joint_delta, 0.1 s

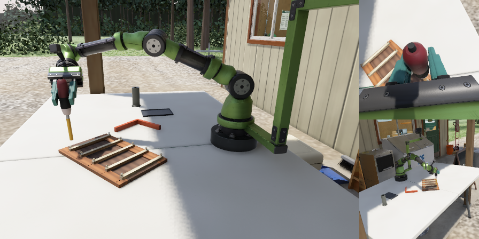R joints 12 60 -16 44 22 126 22, 563 4 185, 0 84 -55, 100 -1 -1, 35. Camera 393 787 382, -22 -92 -33, -97 22 2

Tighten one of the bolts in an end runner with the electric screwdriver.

R498505502498504494496490
